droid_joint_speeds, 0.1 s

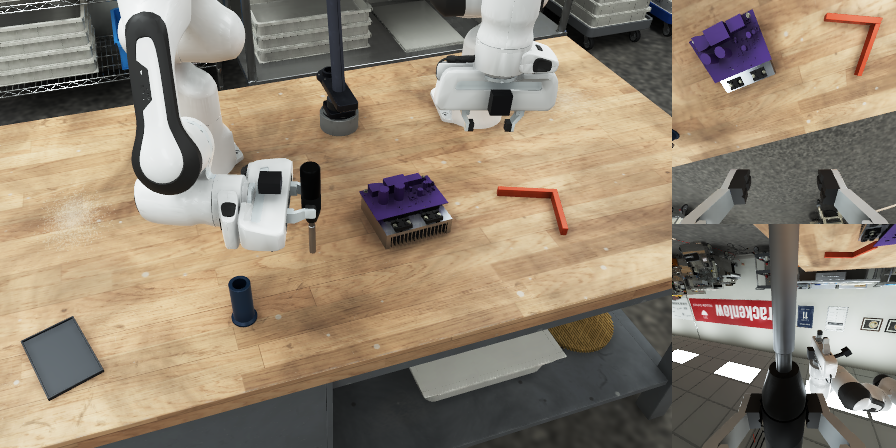R joints -19 11 12 144 99 83 -155, 537 -227 235, 33 95 -1, -95 33 0, 33. L joints 10 -6 19 131 2 51 10, 509 111 305, 7 -3 -100, 31 95 0, 56. Camera 1307 -427 917, -70 22 -68, 30 95 0

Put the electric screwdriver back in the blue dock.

[-0.26, 0.08, -0.27, -0.19, -0.47, 0.26, 0.14, 0.99, -0.12, -0.27, -0.21, 0.44, 0.09, -0.17, -0.40, 0.29]
